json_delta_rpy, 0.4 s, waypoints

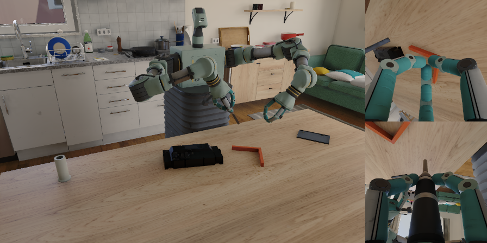R 455 -59 199, -2 56 -83, -95 26 19, 24, tips 0 -21 145, 17 9 145, -17 8 145. L 529 113 134, -25 -50 -83, -5 86 -50, 4, tips 0 12 143, 8 -5 142, -8 -4 142. Base. Camera 1375 -708 625, -83 38 -41, 42 91 -1

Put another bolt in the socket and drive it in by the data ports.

{"right": {"position": {"x": -11.8, "y": 52.8, "z": -2.3}, "rotation": {"roll": 1.9, "pitch": -2.1, "yaw": 2.0}, "grip": 0.06, "thumb": {"thumb_x": 1.0, "thumb_y": 22.9, "thumb_z": -13.0}, "index": {"index_x": -24.0, "index_y": -17.7, "index_z": -17.1}, "middle": {"middle_x": 20.9, "middle_y": -15.0, "middle_z": -15.0}}, "left": {"position": {"x": -1.1, "y": 102.9, "z": -23.7}, "rotation": {"roll": 21.4, "pitch": 5.0, "yaw": 24.4}, "grip": 0.00, "thumb": {"thumb_x": 0.0, "thumb_y": -3.5, "thumb_z": -0.1}, "index": {"index_x": -2.8, "index_y": 2.0, "index_z": -0.1}, "middle": {"middle_x": 3.0, "middle_y": 1.0, "middle_z": -0.1}}, "base": {"forward": 0.0, "left": -0.1, "turn_left": 0.0}}
